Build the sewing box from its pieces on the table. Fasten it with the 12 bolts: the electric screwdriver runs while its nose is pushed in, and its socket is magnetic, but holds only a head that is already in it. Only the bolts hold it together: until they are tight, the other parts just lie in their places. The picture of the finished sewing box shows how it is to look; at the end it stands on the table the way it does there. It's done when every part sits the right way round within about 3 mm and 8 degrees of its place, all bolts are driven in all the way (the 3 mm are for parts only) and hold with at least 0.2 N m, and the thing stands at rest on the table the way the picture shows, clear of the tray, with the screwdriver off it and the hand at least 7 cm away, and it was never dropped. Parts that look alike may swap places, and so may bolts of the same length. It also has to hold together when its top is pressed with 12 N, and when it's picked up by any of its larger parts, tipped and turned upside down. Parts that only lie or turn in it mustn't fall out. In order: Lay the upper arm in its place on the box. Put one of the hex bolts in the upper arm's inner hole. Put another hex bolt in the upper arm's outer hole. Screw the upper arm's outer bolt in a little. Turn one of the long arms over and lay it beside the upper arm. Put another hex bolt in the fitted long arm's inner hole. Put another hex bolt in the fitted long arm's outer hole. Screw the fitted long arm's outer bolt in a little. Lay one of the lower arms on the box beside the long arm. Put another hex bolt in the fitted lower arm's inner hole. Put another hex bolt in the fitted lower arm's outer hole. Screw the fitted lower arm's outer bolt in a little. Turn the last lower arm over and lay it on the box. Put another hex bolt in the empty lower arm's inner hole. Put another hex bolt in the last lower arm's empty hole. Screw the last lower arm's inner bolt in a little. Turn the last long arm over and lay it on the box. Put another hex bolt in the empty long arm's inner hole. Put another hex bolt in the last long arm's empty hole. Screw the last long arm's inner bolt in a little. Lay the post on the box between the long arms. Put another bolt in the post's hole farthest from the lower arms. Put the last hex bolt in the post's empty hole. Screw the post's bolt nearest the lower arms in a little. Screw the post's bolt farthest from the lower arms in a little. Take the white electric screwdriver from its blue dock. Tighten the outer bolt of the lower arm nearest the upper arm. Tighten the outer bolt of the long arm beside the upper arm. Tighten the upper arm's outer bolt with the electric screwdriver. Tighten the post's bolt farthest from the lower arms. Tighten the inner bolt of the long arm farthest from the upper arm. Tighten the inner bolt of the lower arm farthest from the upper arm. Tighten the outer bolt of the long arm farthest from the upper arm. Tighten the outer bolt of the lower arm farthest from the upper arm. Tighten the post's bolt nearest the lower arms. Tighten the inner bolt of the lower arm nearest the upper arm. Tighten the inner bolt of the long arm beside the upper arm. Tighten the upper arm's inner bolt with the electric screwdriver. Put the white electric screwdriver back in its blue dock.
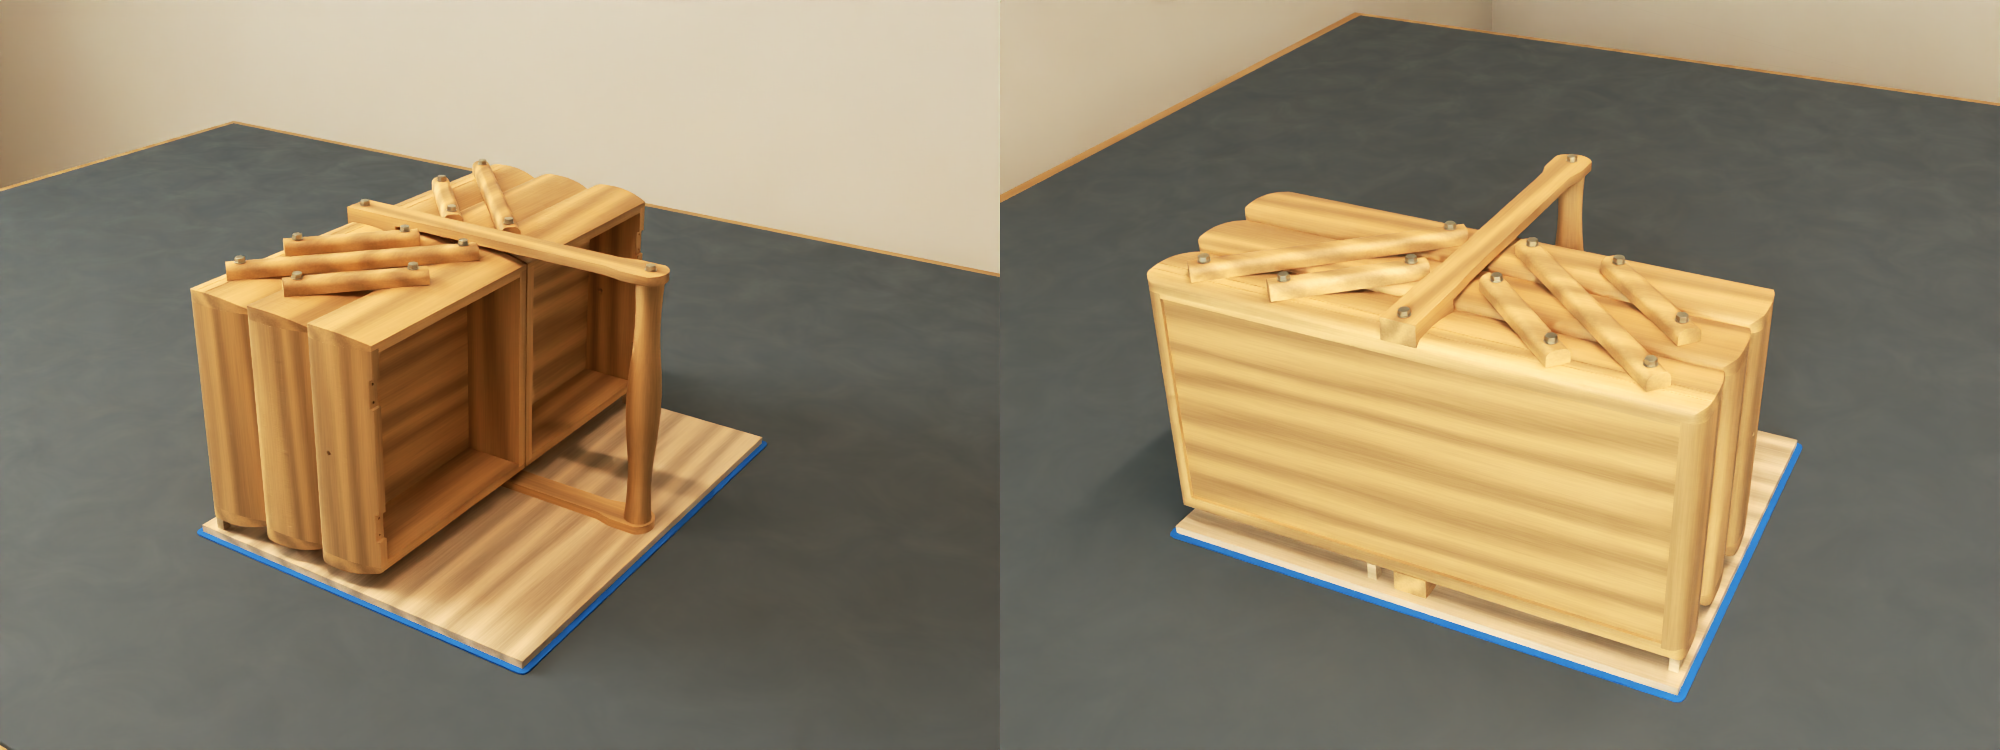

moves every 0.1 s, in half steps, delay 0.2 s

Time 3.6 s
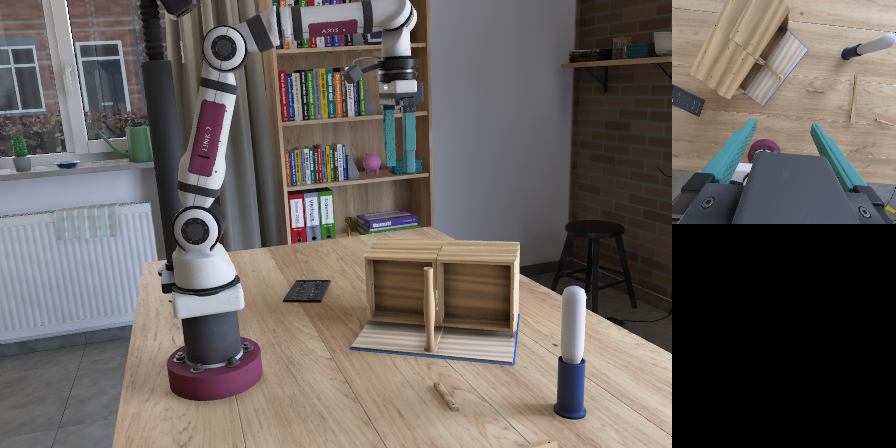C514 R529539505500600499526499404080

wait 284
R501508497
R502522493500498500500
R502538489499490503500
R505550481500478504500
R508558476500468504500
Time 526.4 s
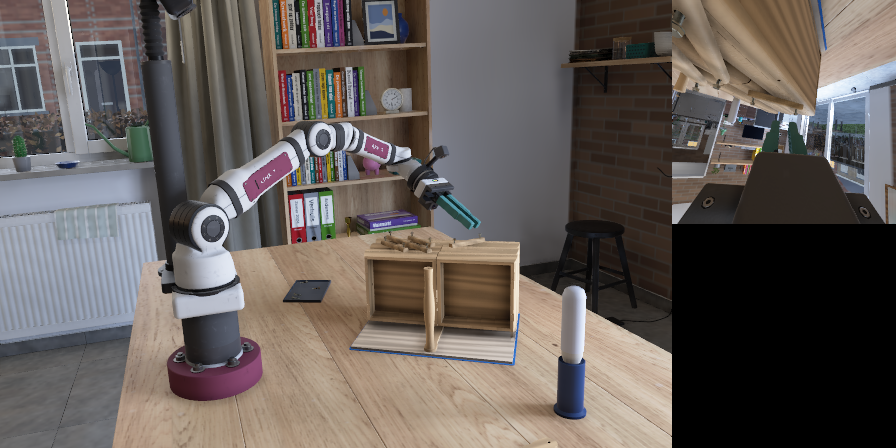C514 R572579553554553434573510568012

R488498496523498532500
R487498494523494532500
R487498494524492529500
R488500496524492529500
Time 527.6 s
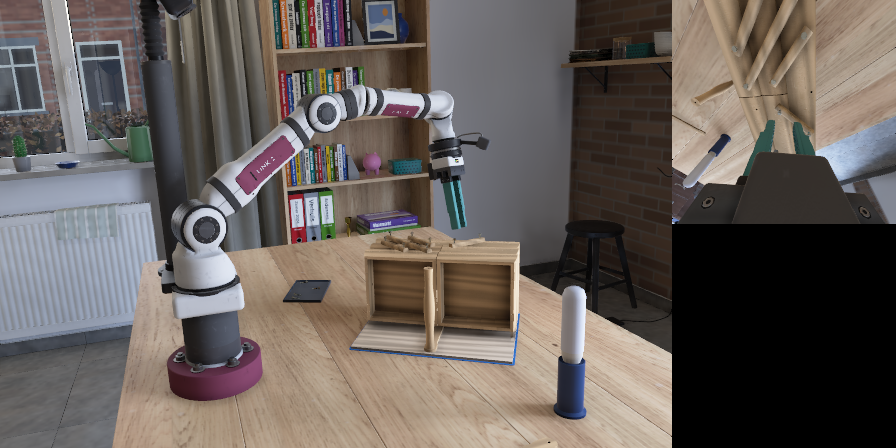C514 R563579550511598482551510585026

R490506497520492512500
R492508497512496508500
R494510496
hold
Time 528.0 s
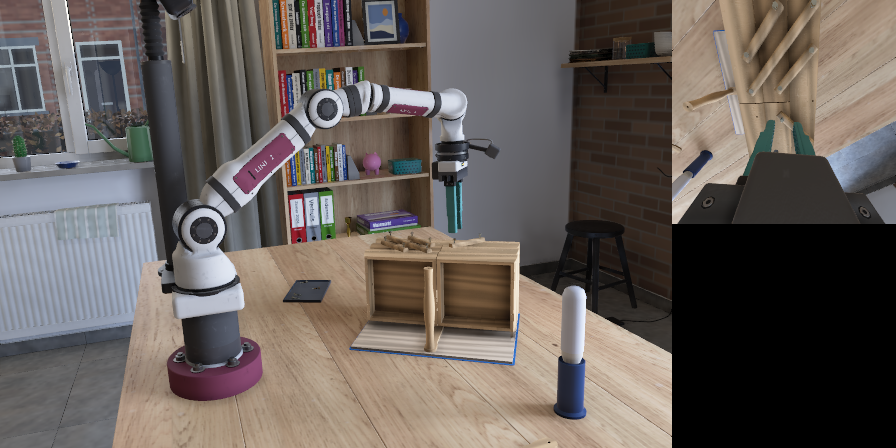C514 R561580549502600498545501589026

hold
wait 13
R500500500500500500489
R500506500500498500500
R500514500
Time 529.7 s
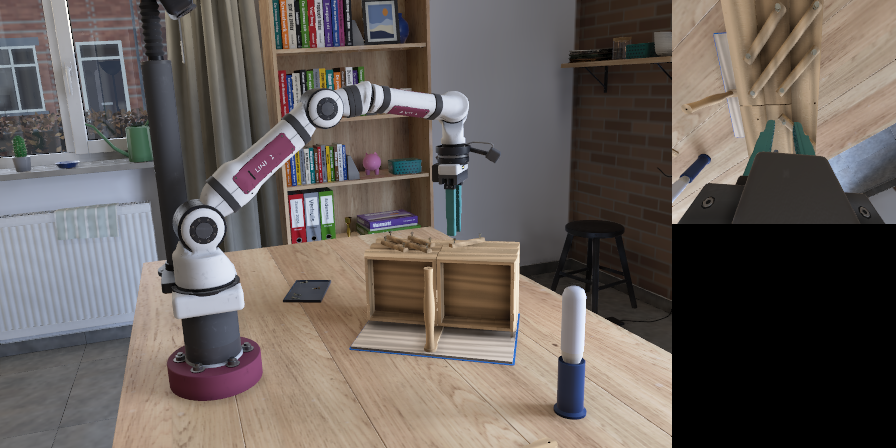C514 R560581548500600500545500589026

R502516499500496500500
R502514499
R502510499
R502506499
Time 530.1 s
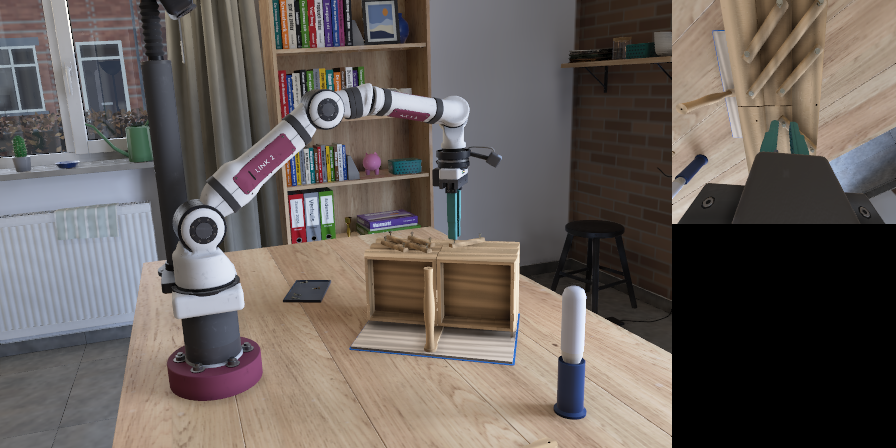C514 R560584548500600500543500590015

R502504499
hold
hold
R500500500500498500492
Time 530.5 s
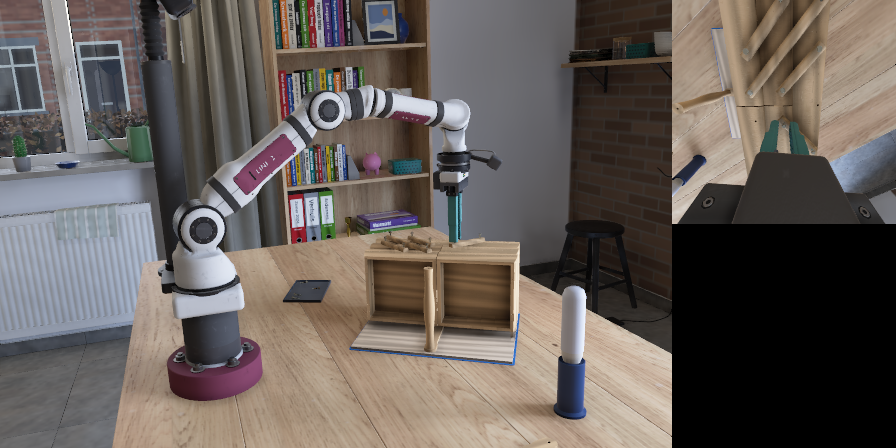C514 R561585548500600500543500590015

hold
R500500500500500500500
R500500500500502500497
R500500500500500500500
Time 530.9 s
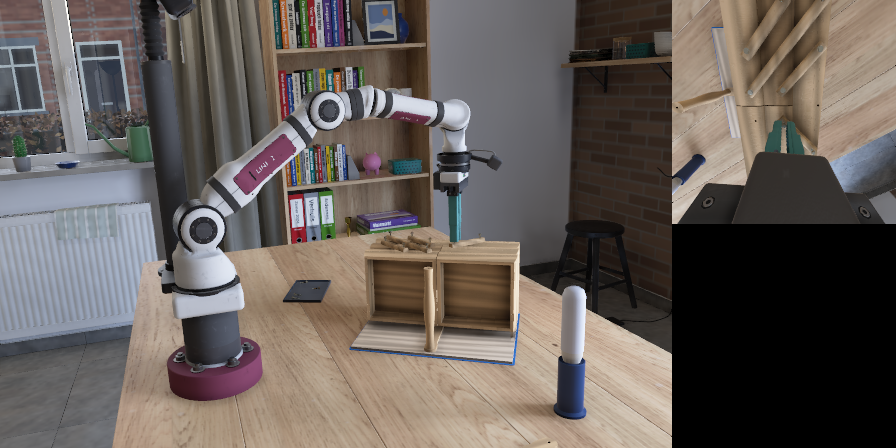C514 R561585548500600500542500591006

R500502500
R500504500
R498504501
R496506501500512500500
R496506501501552502500
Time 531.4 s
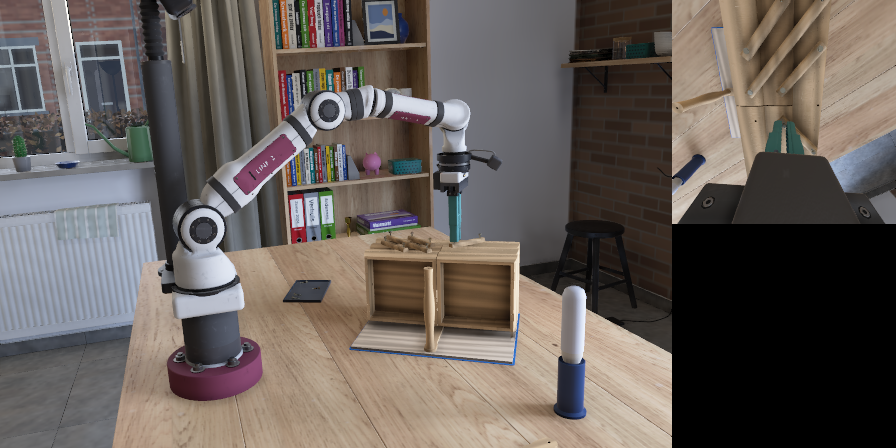C514 R561585548501600500542500591006

R496506501501590502500
R496506501501608502500
R497506503501612502500
R497506503501612502500
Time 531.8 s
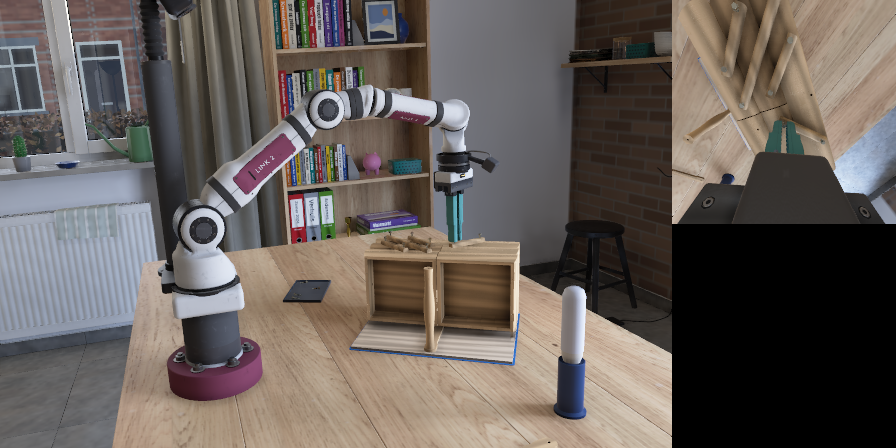C514 R560585548501600500570499572006

R497506503503612501500
R499506503503610501500
R500506504503612501500
R500506504501612502500
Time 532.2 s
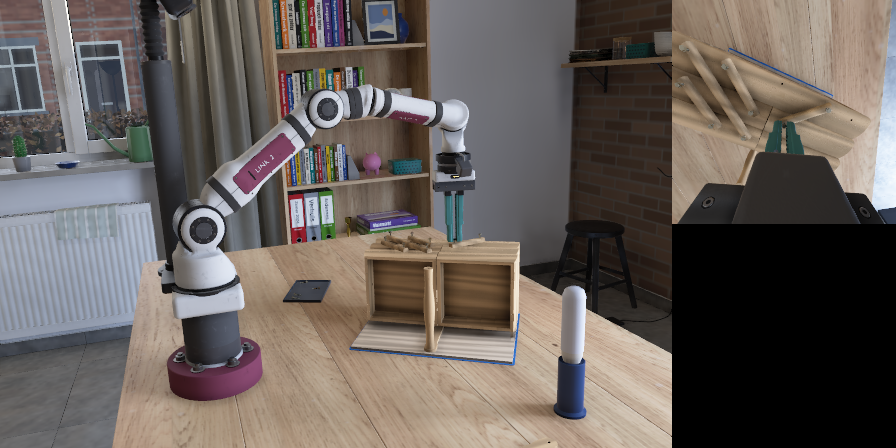C514 R560585548501600499599499489006

R499504503501612502500
R501504502502612499500
R501504502502612499500
R501504502502612499500
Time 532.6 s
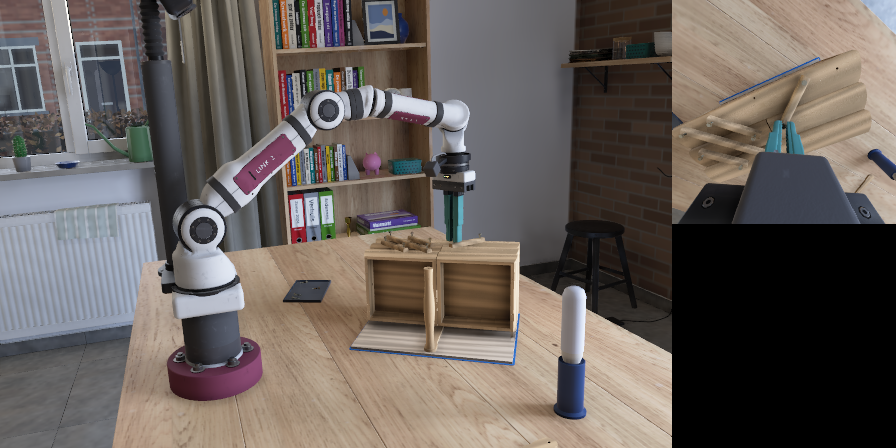C514 R560586549500600499561499421006

R501504502502610499500
R501504502500610500500
R501504502500612500500
R501504502502612499500
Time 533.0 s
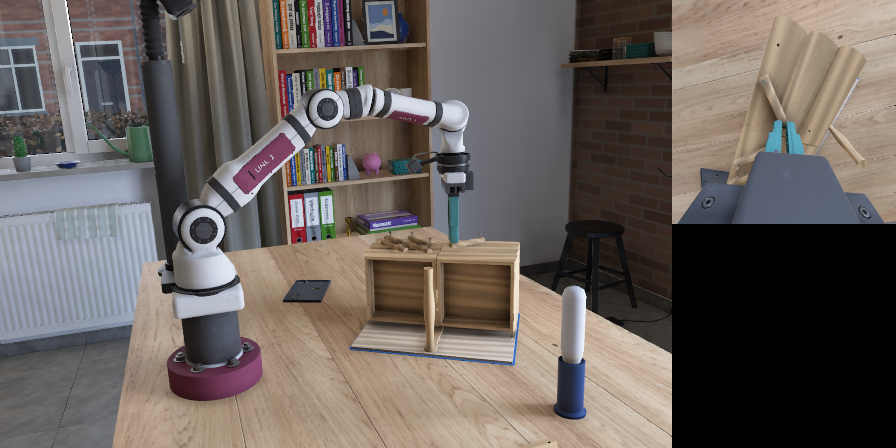C514 R560586549500600499485499401006

R500504500502612499500
R502502499500612500500
R502502499500612500500
R502502499500612500500
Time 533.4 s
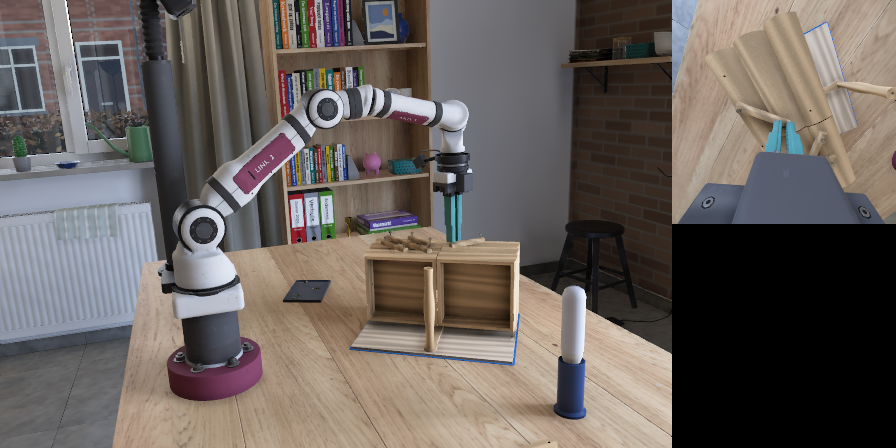C514 R561586549499600500418499443006

R500502500500612500500
R500502500500612500500
R500502500500610500500
R500502500500610500500
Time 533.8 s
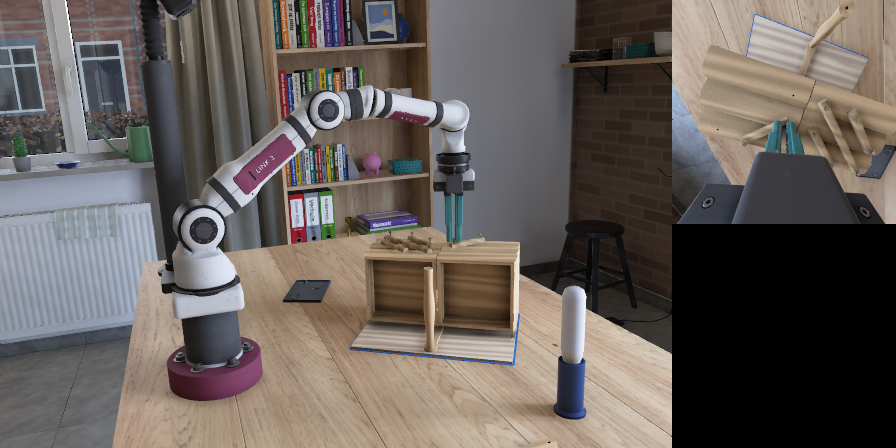C514 R561586549499600500401499511006

R500502500500610500500
R500502500500610500500
R500502500500598500506
R500502500500556500500
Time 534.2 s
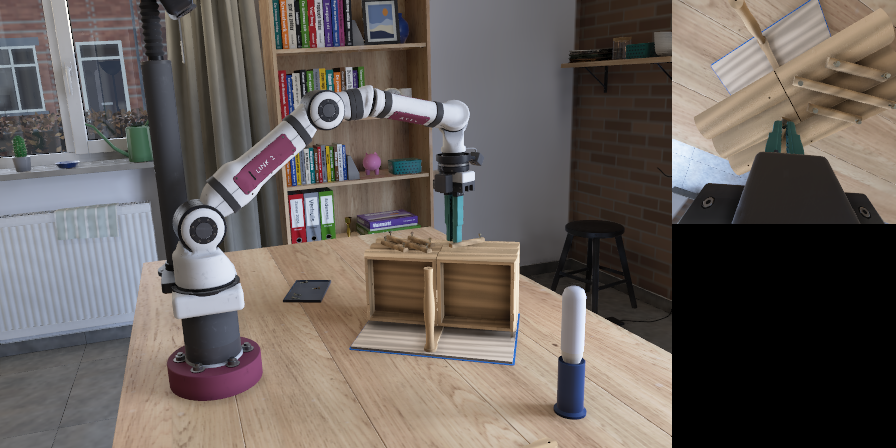C514 R561586548499600501447499585006

R500502500500518500500
hold
hold
R500496500500500500500
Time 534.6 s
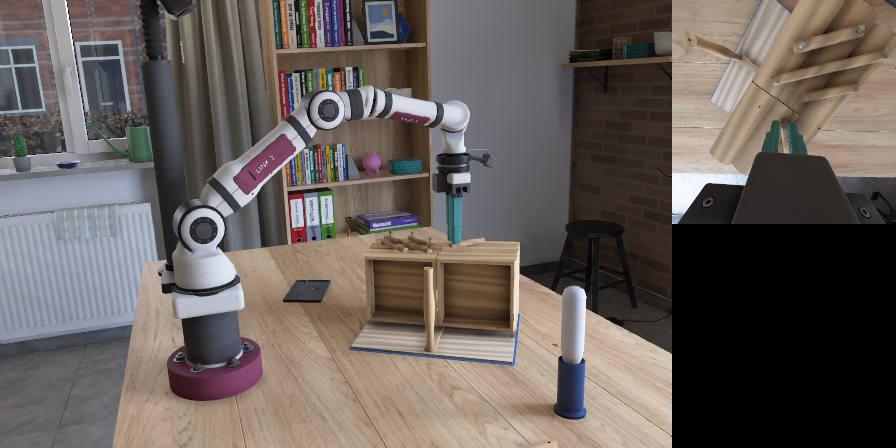C514 R560586548500600501480499598012

R500494500500488500500
R500496500500448500500
R500498500500412500500
R500500500500396500500
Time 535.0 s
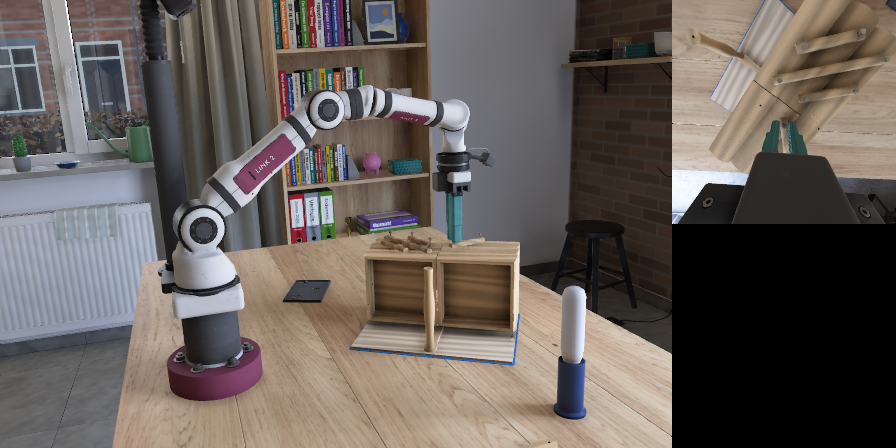C514 R560585548500600501472499596012

R500500500500394500500
R499500498500392500500
R499500498500392500500
R500500500500394500500
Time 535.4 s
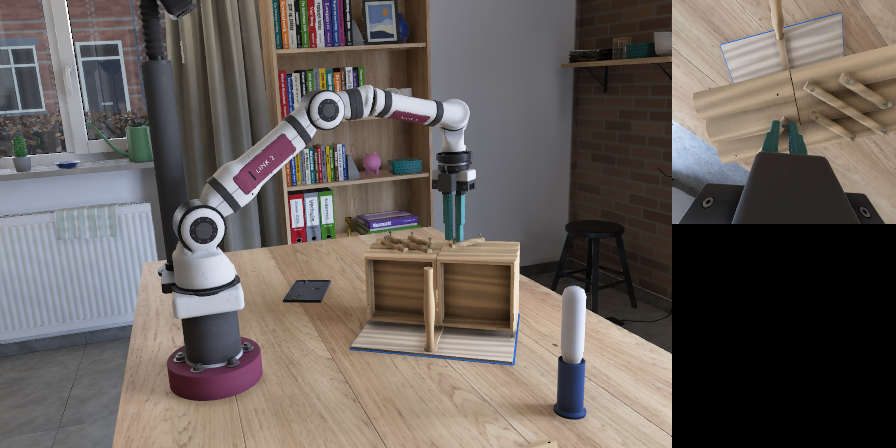C514 R561585548499600500414499551012

R501500502500394500500
R500500500500392500500
R500500500500392500500
R500500500500394500500
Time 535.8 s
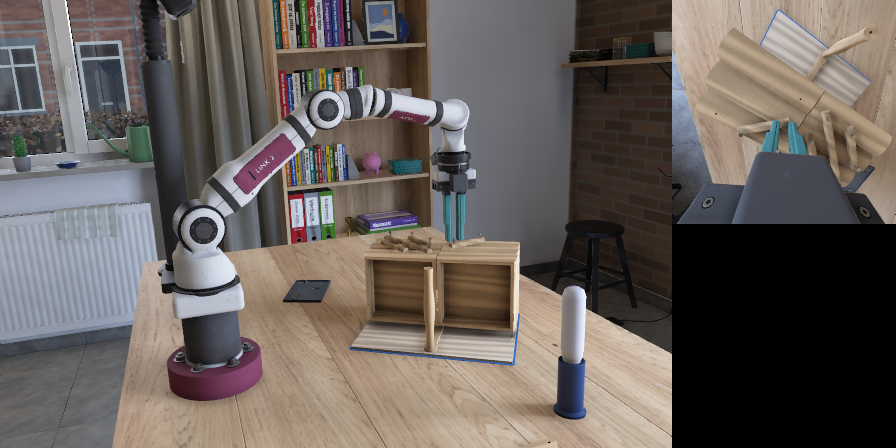C514 R561585549499600500401499485012

R501500502500394500500
R500500500500392500500
R498500501500392500500
R498500501500392500500
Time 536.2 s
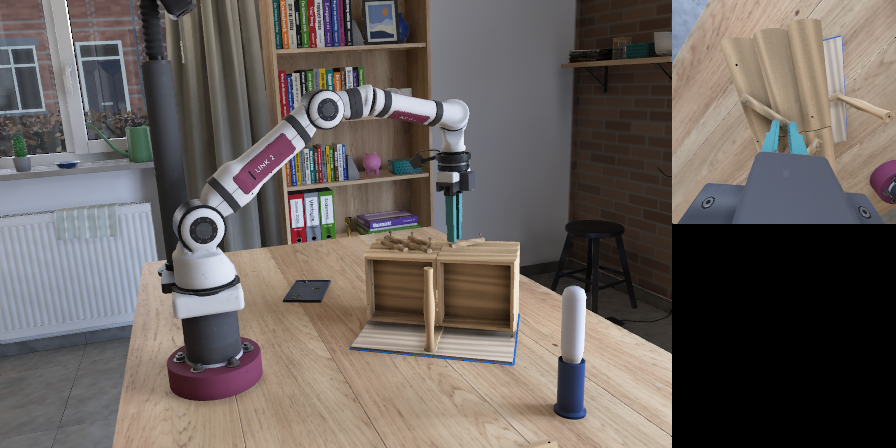C514 R561585549500600500449499414012

R500500500500406500500
R500500500500446500500
hold
hold
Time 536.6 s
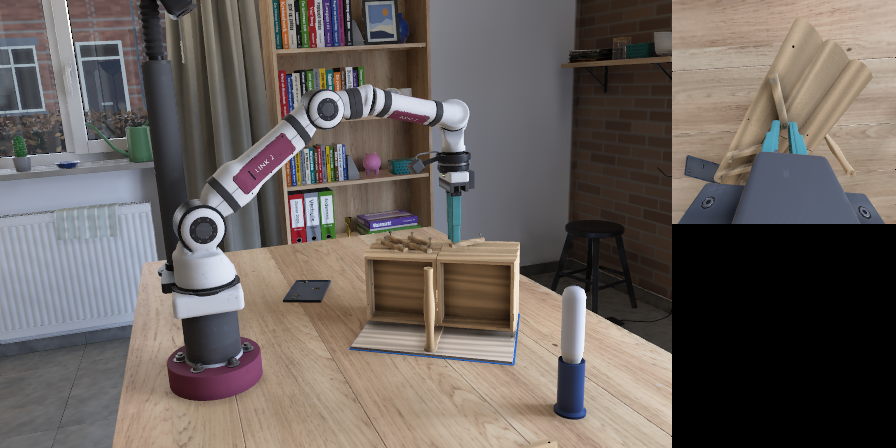C514 R561585549500600500517500401012

R500500500500500500495
hold
hold
R500500500500500500497
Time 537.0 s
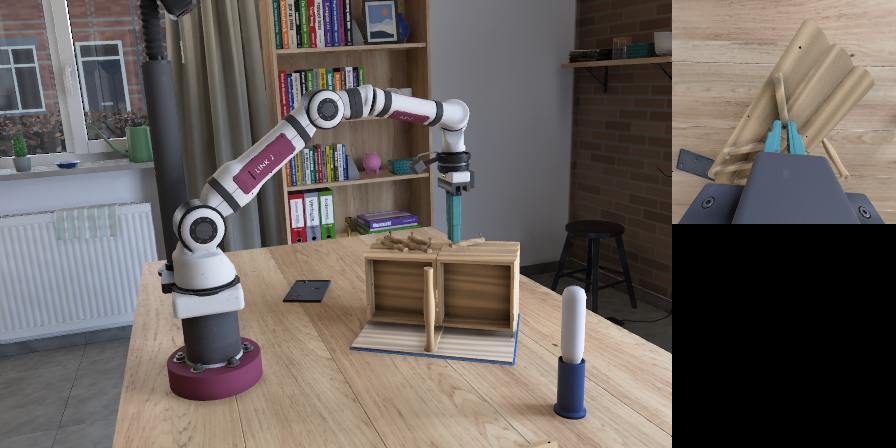C514 R560585549500600500520500402008

R500502500
R501504502
R501506502500512500507
R500508500500548500500
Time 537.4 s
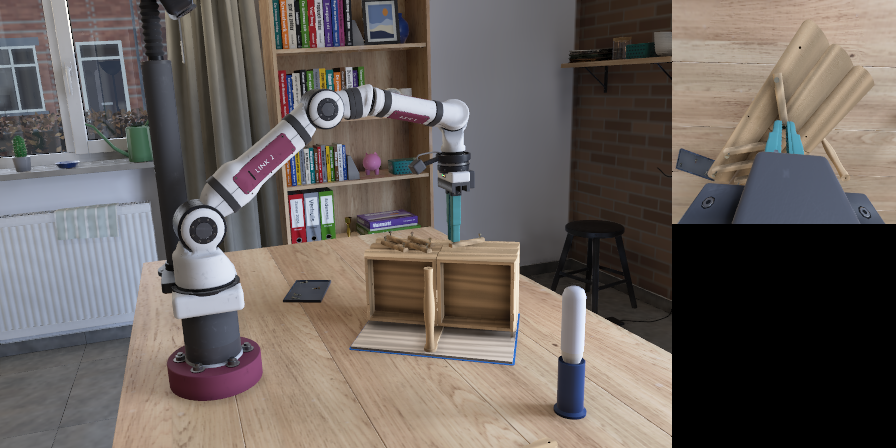C514 R560585549500600500520500402006

R500506500500584500500
R500504500500600500500
R502502499500604500500
R500502500500604500500
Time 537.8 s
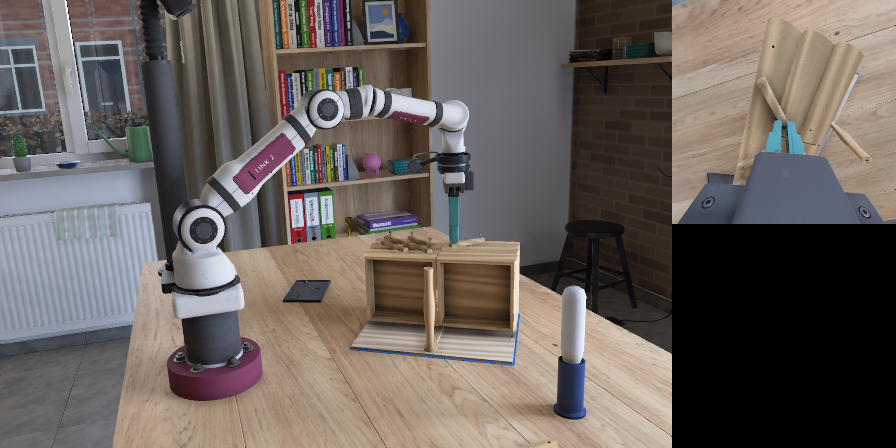C514 R561586549500600499479499402006

R500502500500604500500
R500502500500602500500
R501502502503590501500
R501502502502554499500
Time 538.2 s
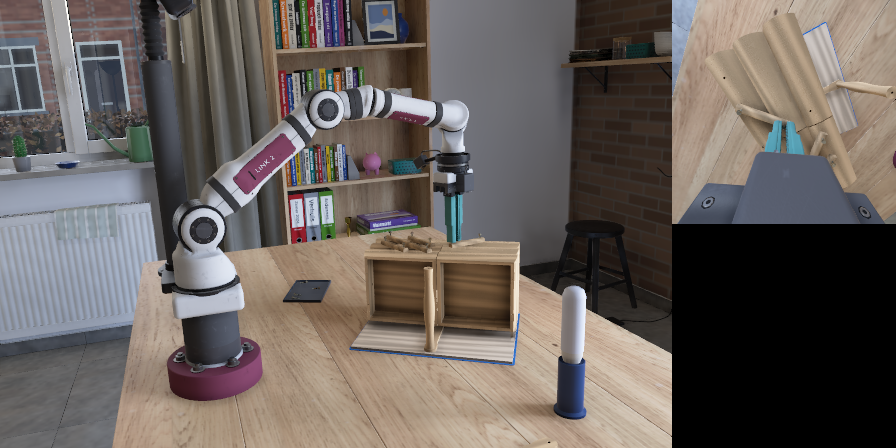C514 R561586549499600499418499443006

hold
hold
hold
hold
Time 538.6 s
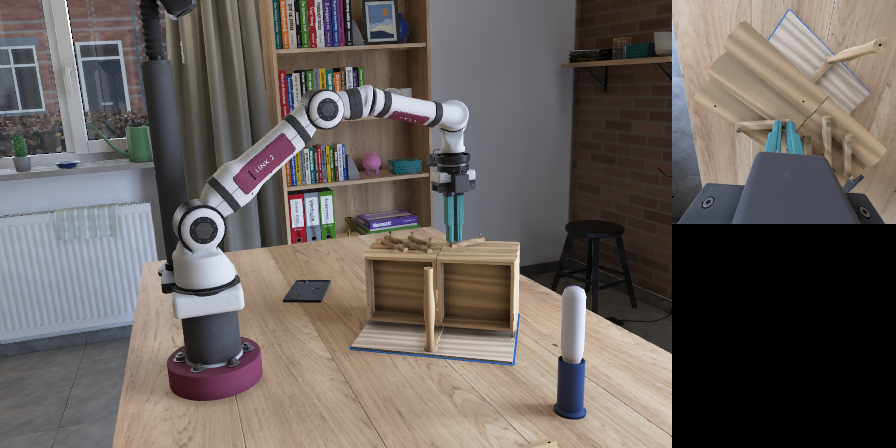C514 R561586549499600500404499473006

hold
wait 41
R501502502500498500514
R501502502500498500508
hold
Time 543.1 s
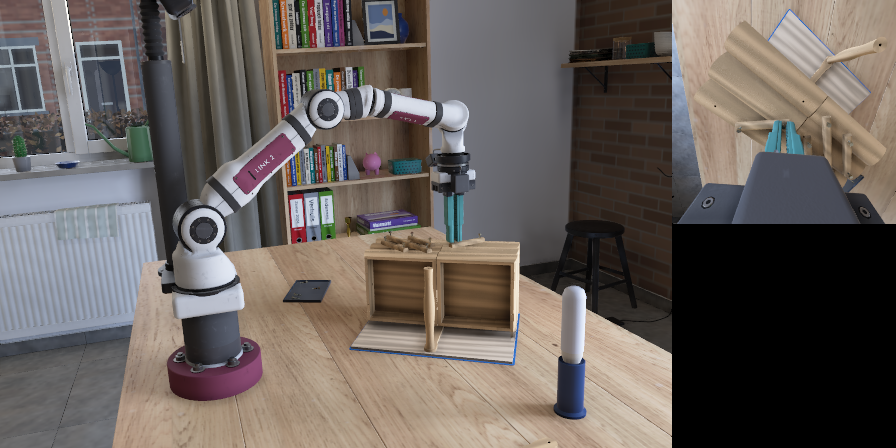C514 R561586549499600500404499473006

hold
hold
hold
R502500499
R502492499502502499500
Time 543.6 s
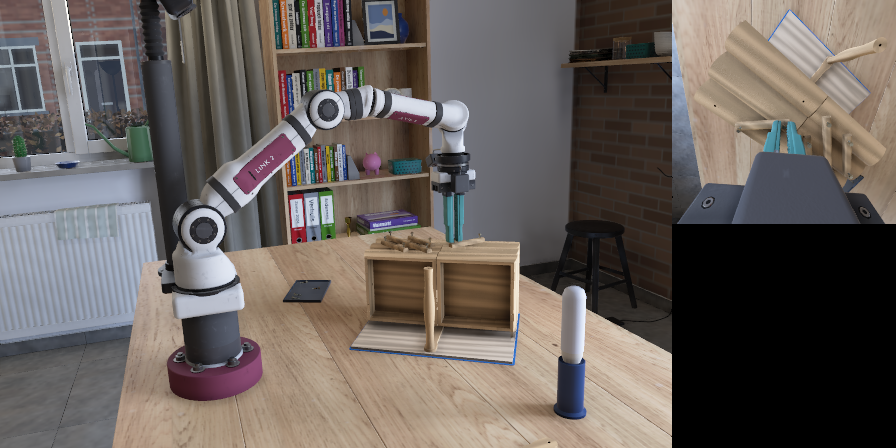C514 R561586549499600499404499473014

R501486497
R502482484500500500500
R508482467500496500500
R513486439502492499500
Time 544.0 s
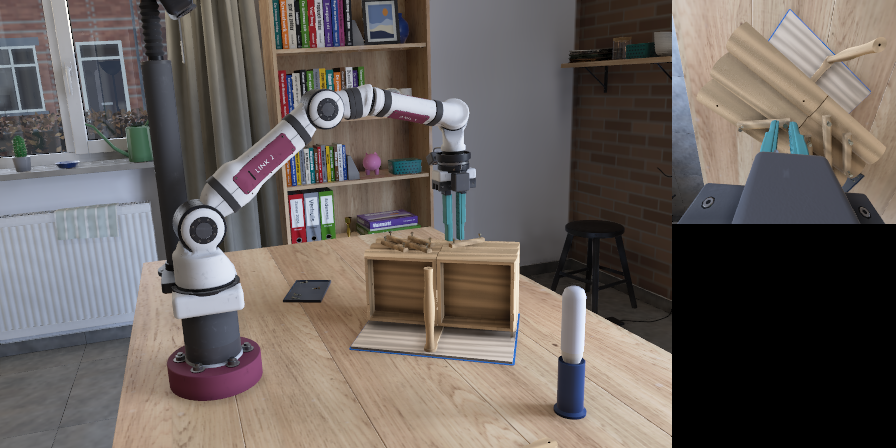C514 R561584549500600500403500474014

R512492416501490497500
R513496402500490496500
R513498396500490496540
R507498392499492498540
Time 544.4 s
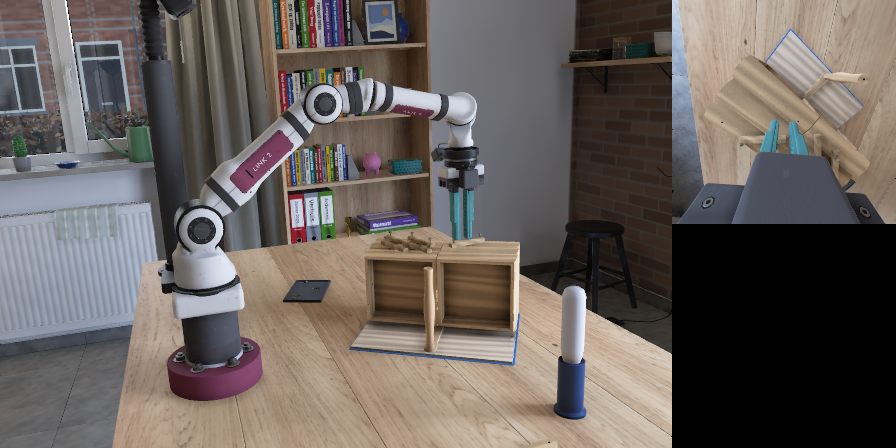C514 R563582539500600501405501470014

R499498389499494498540
R493500389499494496540
R492502387499496496529
R493508389497496497500
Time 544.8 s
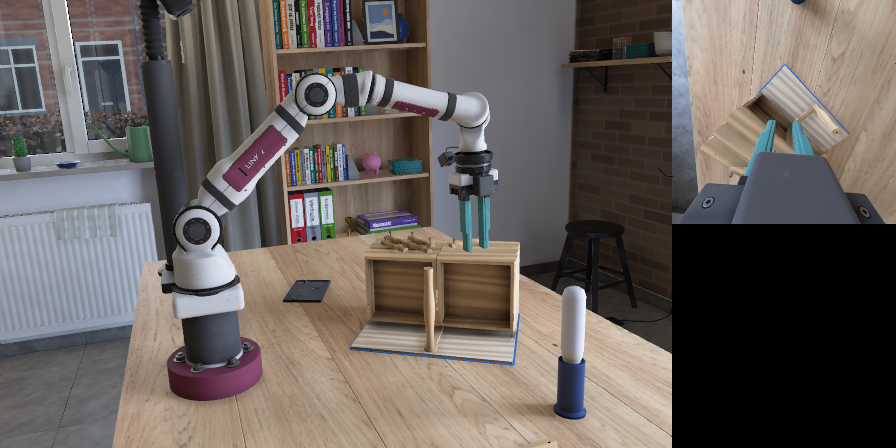C514 R565581514503600503407504464031

R492510391497496497500
R488510393496498495500
R483506391496498495500
R479504392496498495500
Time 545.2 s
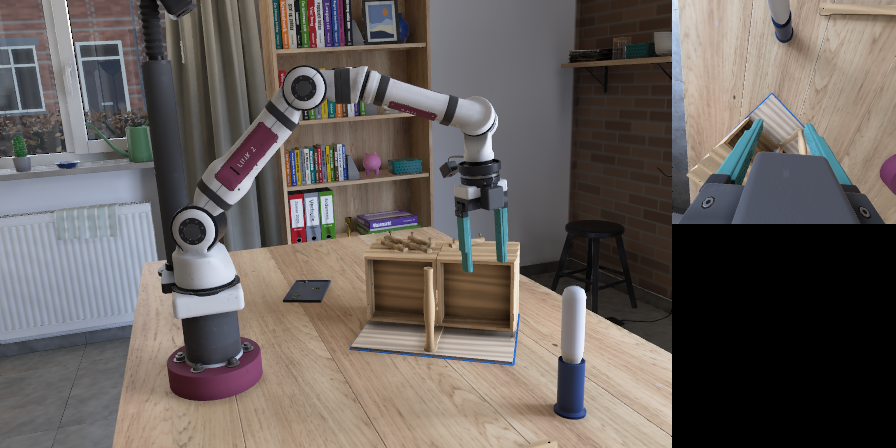C514 R563582491506600503408506460060

R477506393
R474508394497500497500
R472508395494498496500
R467508395493498494500
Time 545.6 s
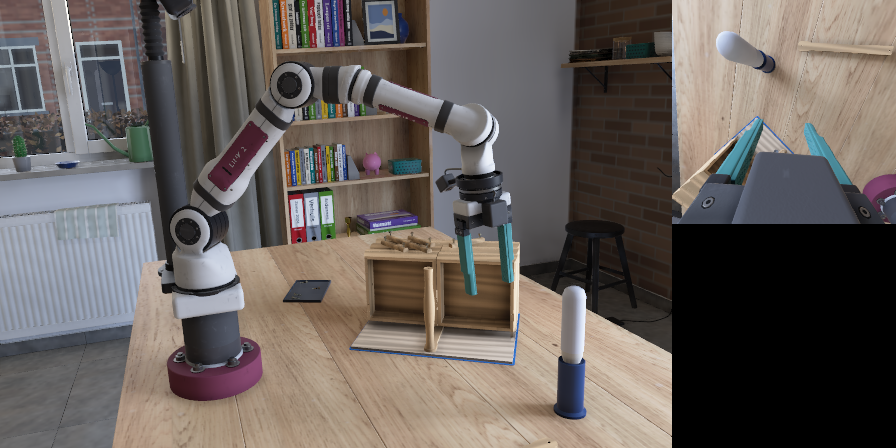C514 R559584468509600502409509459060

R464510396494498496500
R458510398492498497500
R455510402492500497500
R451512403492500497500
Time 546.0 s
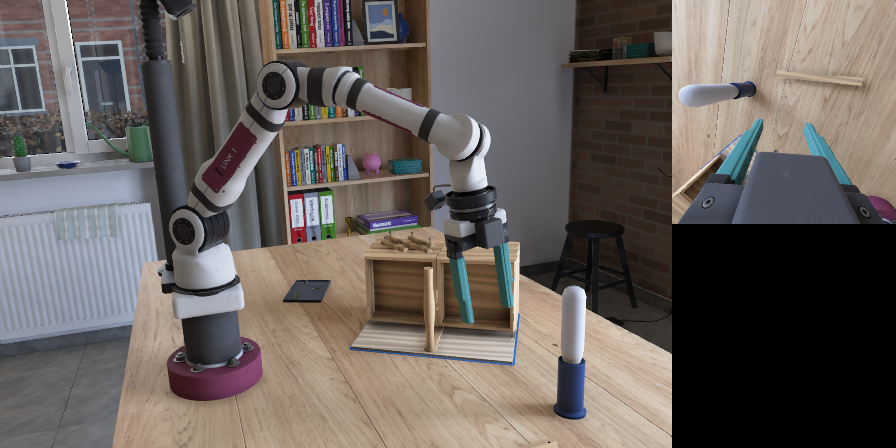C514 R552585446513599500410512457060

R449514402492498497500
R446514405491498499500
R445514408491498499500
R441512409490496497500
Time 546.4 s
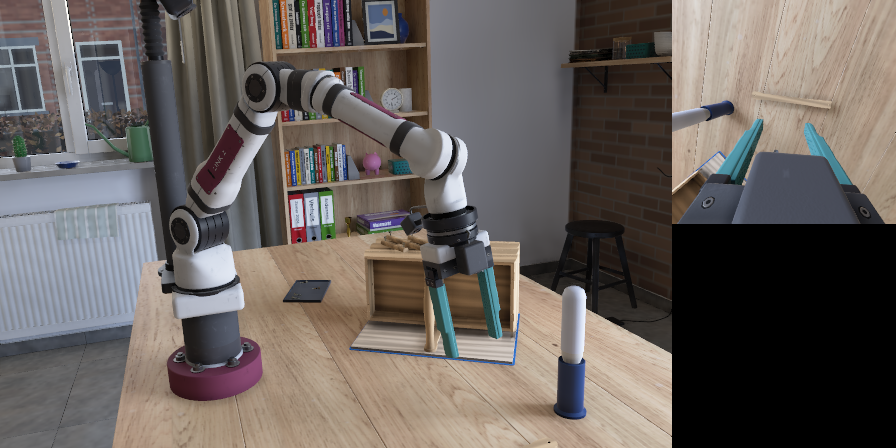C514 R542588426516599495411513456060

R437512411489496498500
R432518415489496500500
R431526417490496502500
R428530421490494502500
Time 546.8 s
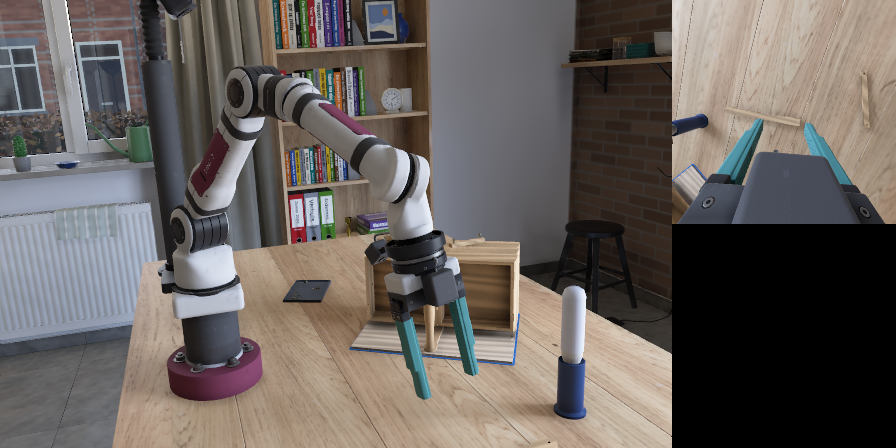C514 R530590407518598490413512453060

R423532423490494502500
R421538425488492503500
R424542427489490504500
R431550434490488506500
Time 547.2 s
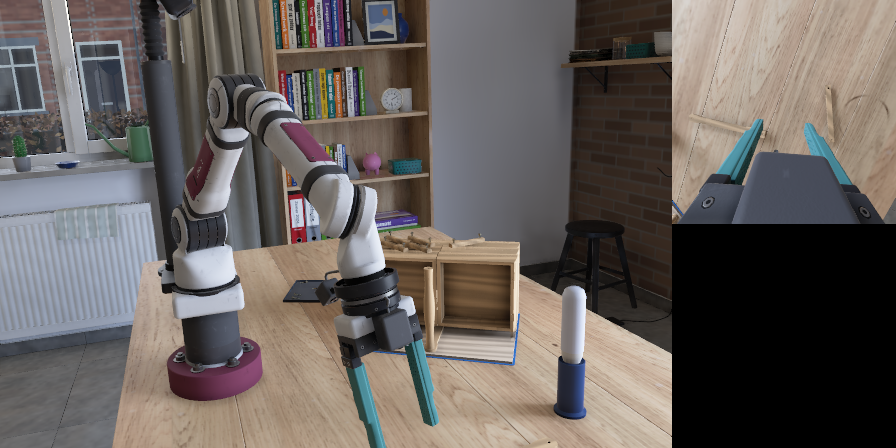C514 R514596390519597485415509448060

R442558445490484506500
R460564464492482507500
R477566479496482506500
R488558492498488505500
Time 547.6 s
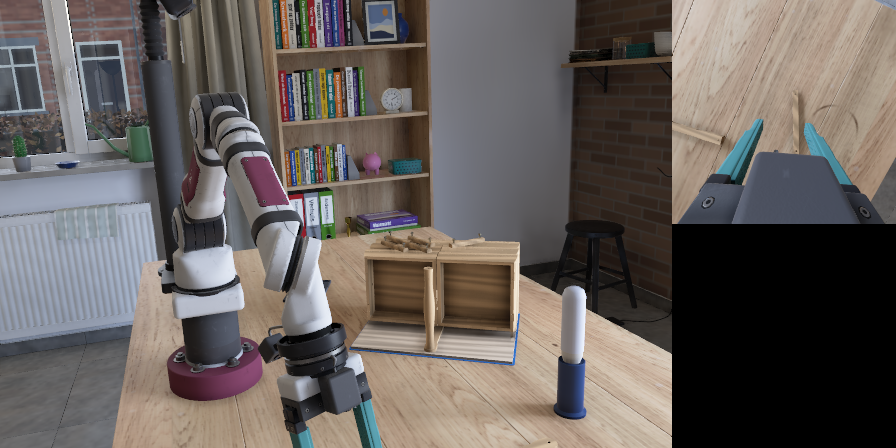C514 R500607377518596481420503440060

R497542499499494503500
R501522502
hold
hold
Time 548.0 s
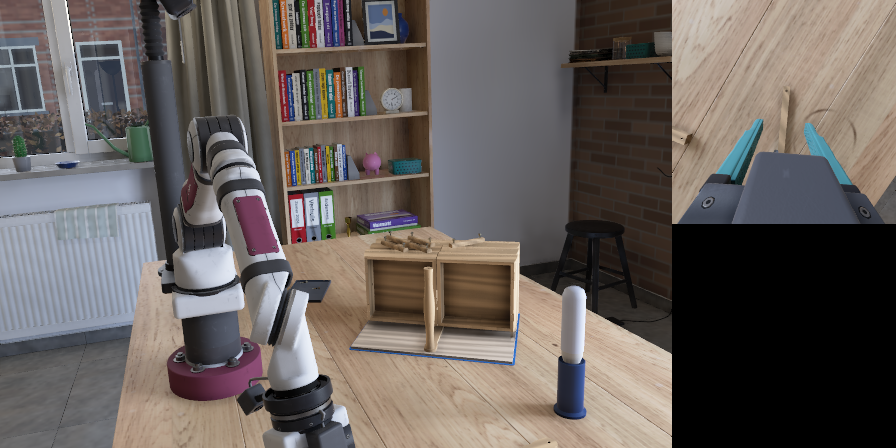C514 R496619374516597481426499433060

hold
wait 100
R500508500500500500466
R500528500
R500542500
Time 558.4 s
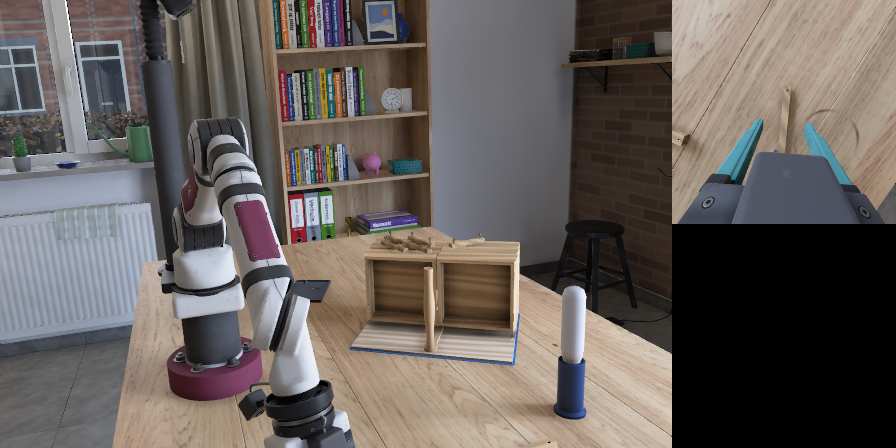C514 R496619374516597481426499433060

R500540500
R500530500
R502518499
R500512500
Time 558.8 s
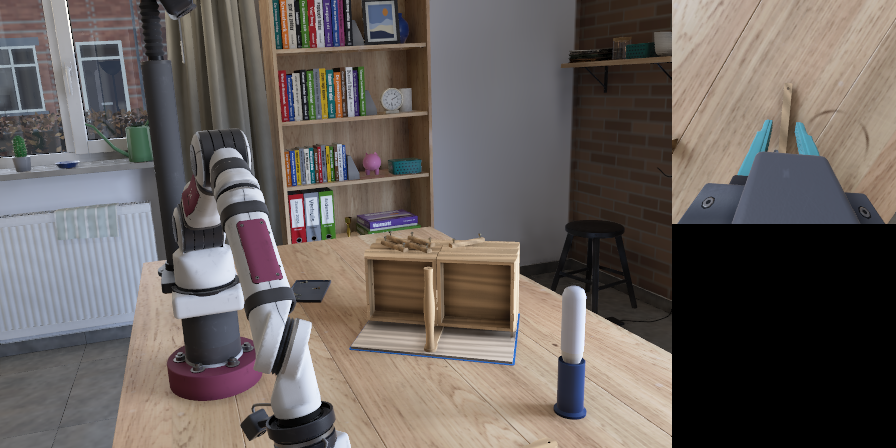C514 R496626374516597481426499433033

R500510500
R498508501
hold
hold
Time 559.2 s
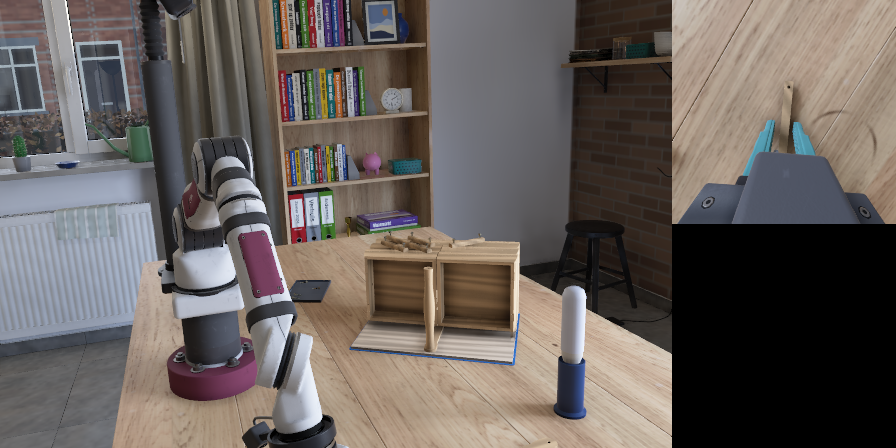C514 R496630374516597481426499433026

R500500500500502500474
hold
R500500500500500500500
hold
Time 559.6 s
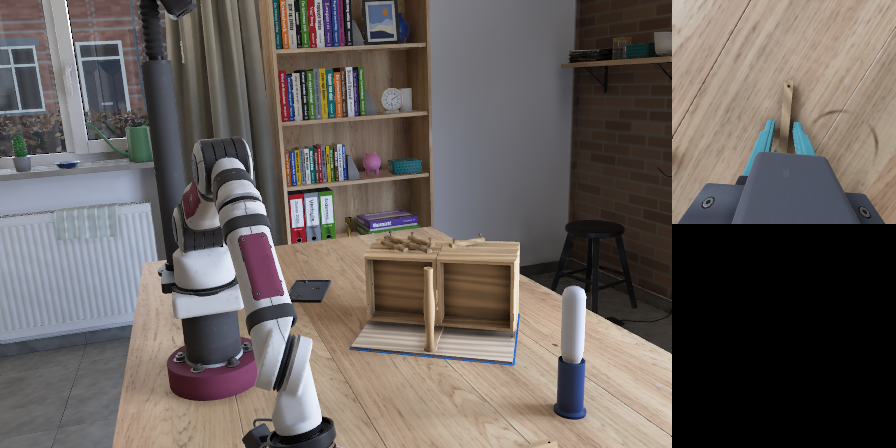C514 R496630374516597481425499434026

hold
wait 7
R500488500
R500468500
R504452516506504498500
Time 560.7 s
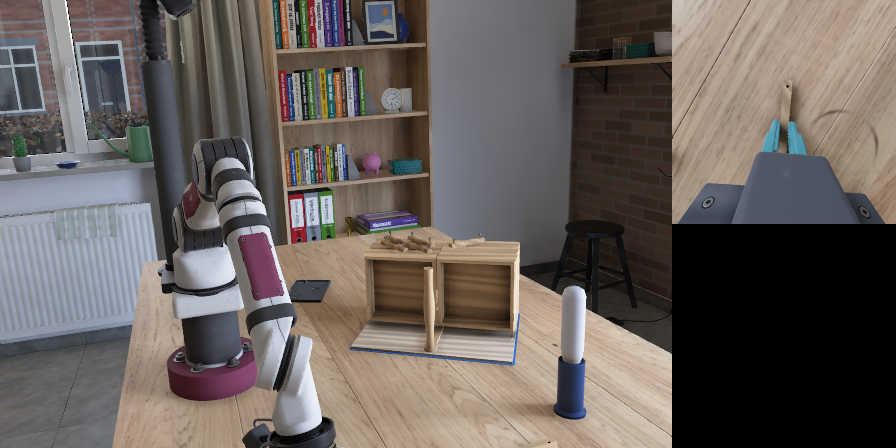C514 R496630375516597481425499433011

R512444541517512495500
R517446564526516494500
R521456580532516494500
R522468588535516495500
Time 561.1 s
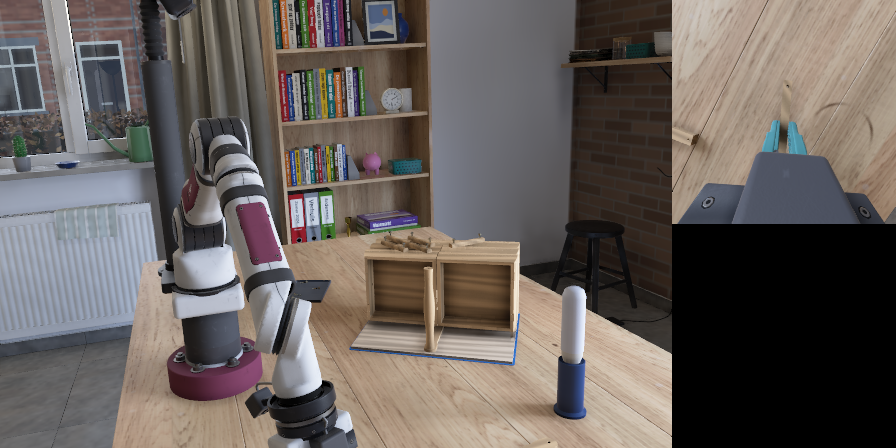C514 R497621378517597484423503436011

R520476591537514496500
R520482589538514498500
R519484587538512498500
R519486587539512500500
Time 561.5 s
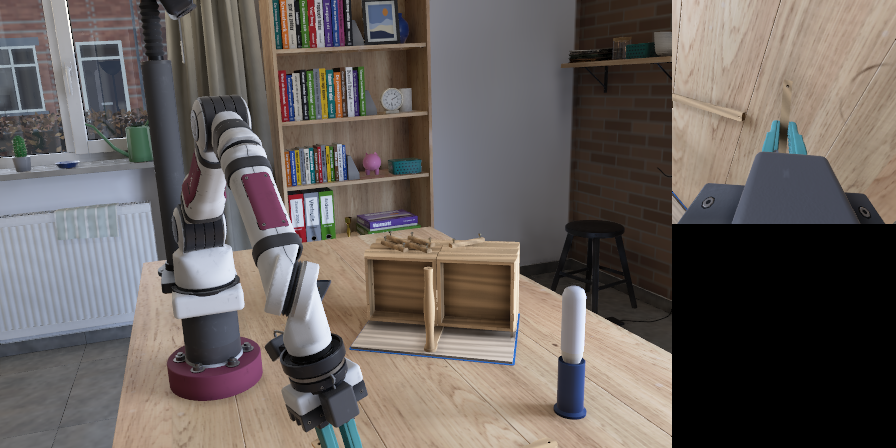C514 R502613398520598506416521450011

R518488585537512503500
R516492584537512503500
R511494584537512503500
R509496583538510504500
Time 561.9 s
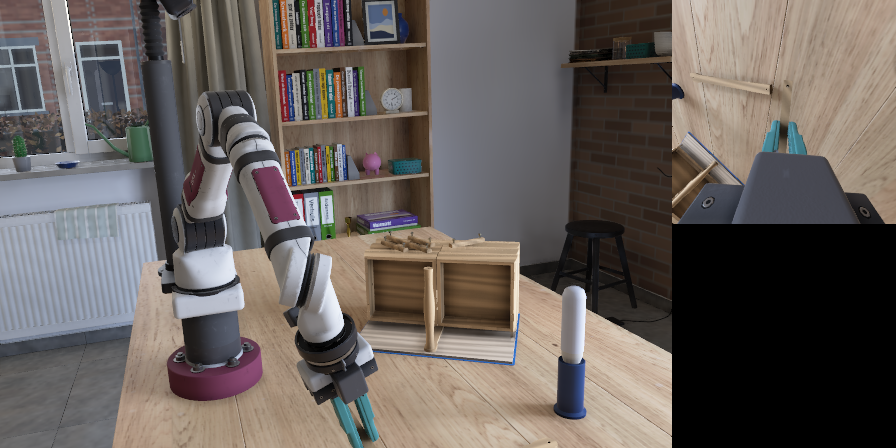C514 R506610415521593529412531465011

R505496580537510507500
R504496576537510507500
R506496571537510507500
R507496568538510509500
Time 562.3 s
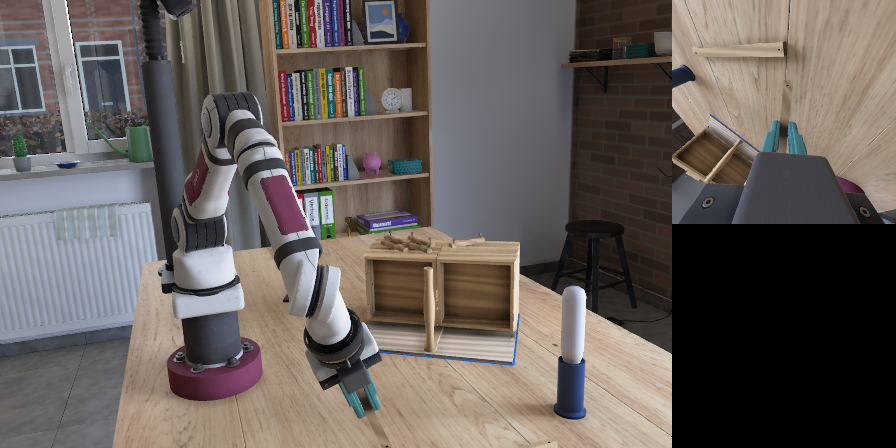C514 R508609432521584550408534481011

R507498566536510510500
R503500563536510510500
R502502559534510510500
R501502553535510512500
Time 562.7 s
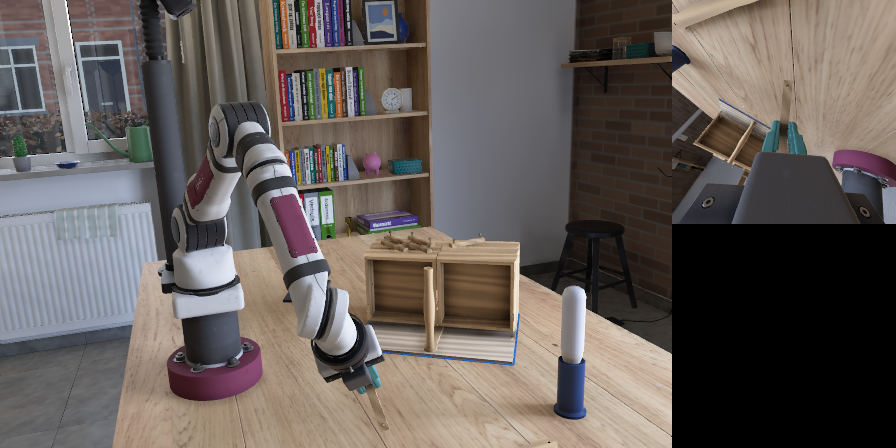C514 R509608446520570568405531496011

R500502549535510512500
R497504546535510512500
R498506544533510513500
R501506540533510513500
